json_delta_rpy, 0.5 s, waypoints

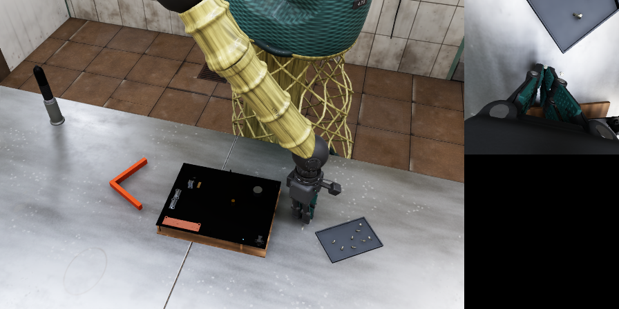R 505 -463 782, 5 1 -100, 29 -96 1, 7. Base. Camera 959 -1036 1762, -55 41 -73, 60 80 0

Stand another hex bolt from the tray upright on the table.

{"arm": {"position": {"x": 0.0, "y": -0.9, "z": 0.2}, "rotation": {"roll": -0.2, "pitch": 0.2, "yaw": 0.0}, "grip": 0.11}}
